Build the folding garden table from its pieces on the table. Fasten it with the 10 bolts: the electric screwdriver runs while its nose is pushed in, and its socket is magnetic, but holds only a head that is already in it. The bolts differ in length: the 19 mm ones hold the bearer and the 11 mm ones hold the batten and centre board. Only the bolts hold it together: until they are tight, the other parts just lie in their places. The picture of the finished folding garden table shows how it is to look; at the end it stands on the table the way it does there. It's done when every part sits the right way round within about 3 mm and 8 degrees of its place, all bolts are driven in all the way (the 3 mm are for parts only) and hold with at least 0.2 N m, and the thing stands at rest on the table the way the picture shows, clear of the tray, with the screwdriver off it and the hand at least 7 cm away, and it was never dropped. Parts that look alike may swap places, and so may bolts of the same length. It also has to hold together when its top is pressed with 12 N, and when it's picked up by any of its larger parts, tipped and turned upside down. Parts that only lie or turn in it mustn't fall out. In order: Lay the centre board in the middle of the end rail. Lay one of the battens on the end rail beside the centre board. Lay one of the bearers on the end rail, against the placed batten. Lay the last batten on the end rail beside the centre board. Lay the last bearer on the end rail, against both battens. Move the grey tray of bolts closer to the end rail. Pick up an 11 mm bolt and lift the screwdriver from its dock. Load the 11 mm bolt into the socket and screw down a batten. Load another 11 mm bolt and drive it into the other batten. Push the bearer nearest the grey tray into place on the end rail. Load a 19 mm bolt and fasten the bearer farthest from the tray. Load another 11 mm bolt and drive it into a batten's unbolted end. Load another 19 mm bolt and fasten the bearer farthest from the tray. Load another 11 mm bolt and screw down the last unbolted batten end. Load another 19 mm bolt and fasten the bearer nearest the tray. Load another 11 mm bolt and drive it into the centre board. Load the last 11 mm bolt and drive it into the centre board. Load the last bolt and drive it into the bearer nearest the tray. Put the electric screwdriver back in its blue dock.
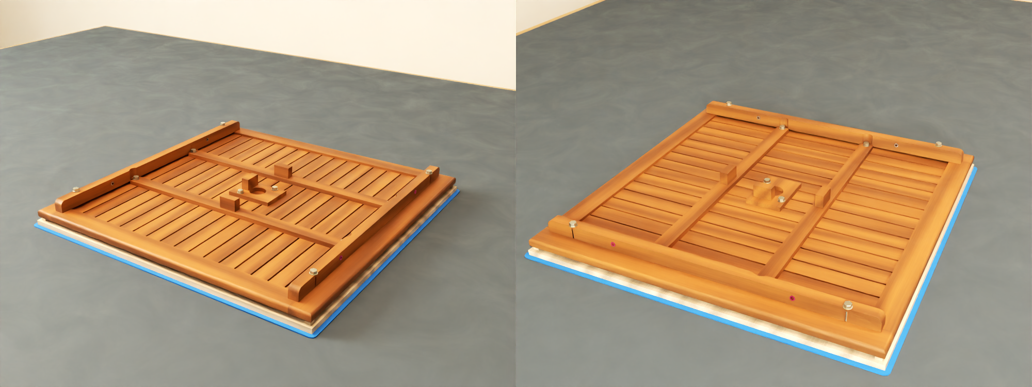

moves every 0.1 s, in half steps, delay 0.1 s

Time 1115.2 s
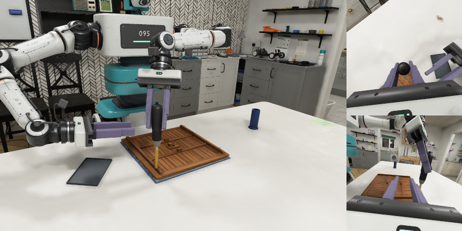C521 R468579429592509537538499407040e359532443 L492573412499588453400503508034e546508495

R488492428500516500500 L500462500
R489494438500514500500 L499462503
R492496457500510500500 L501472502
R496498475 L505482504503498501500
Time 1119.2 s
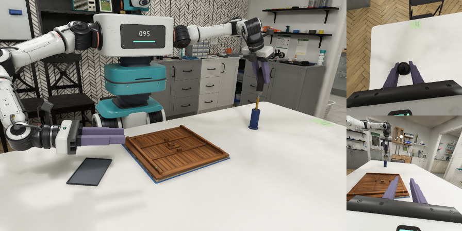C521 R465577412596509526527499404040e360531441 L604559523539588528554503416034e583497580

L500546500
L501550502
L498548501
L497542499
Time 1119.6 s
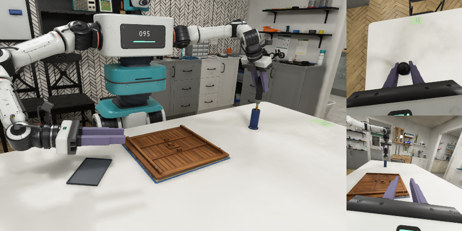C521 R465577412596509526527499404040e360531441 L604570523539588528554503416034e584500579

L498534501
L498526501
L500518500
L500510500
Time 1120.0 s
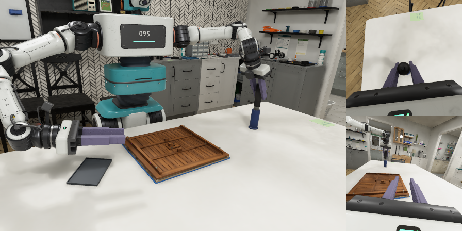C521 R465577412596509526527499404040e360531441 L604578523539588527554503416034e584502579

L499506498
L500504500500500500522
hold
hold
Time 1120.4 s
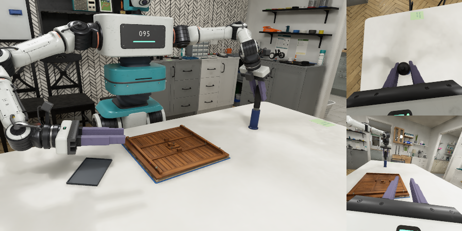C521 R465577412596509526527499404040e360531441 L604579523539588527554503416034e584502578

hold
hold
hold
L494498496
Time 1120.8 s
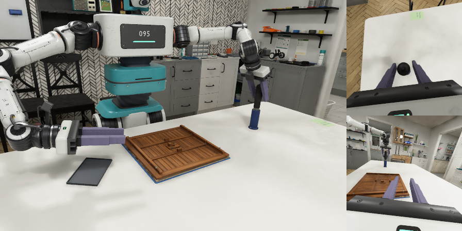C521 R465577412596509526527499404040e360531441 L604579523539588527554503416056e584502579

L484494490
L473486482500500500505
L462480474
L455478469500500500508
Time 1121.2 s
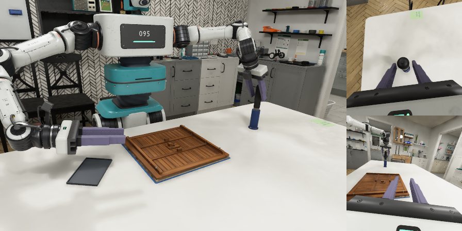C521 R465577412596509526527499404040e360532441 L599577521539588527554502416056e585501576

L454478467
L459480474e500478464
L469486480
L482492487
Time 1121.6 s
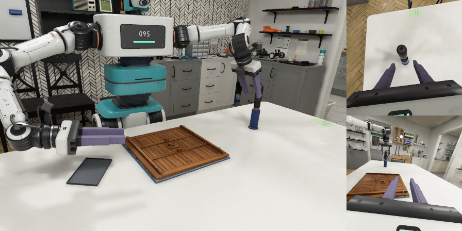C521 R465577412596509526527499404040e360532441 L591573515539588527554502416064e585497568

hold
L498498501
hold
L500500500
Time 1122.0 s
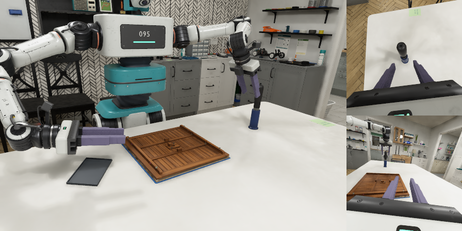C521 R465577412596509526527499404040e360532441 L588571513539588527554502416064e585496566

hold
hold
hold
hold
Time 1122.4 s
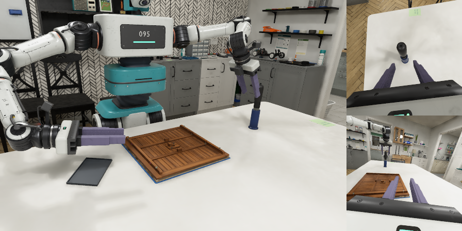C521 R465577412596509526527499404040e360532441 L588572513539588527554502416064e585496566

hold
hold
hold
hold
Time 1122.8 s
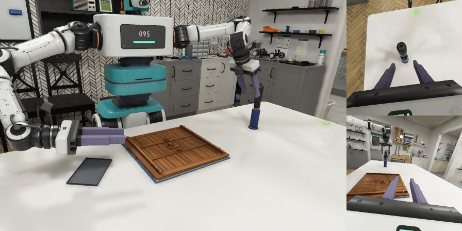C521 R465577412596509526527499404040e360532441 L588572513539588527554502416064e585496566

done
